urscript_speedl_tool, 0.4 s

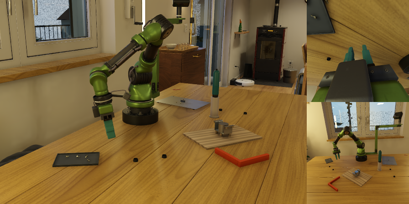R -158 432 1164, 17 99 4, -24 1 97, 28. Camera 1244, 0 26 97, 100 -1 0

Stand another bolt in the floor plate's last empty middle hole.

speedl(in_tool([-0.003, 0.002, -0.008, -0.04, 0.44, -0.37]), a=5)
rq_move(179)
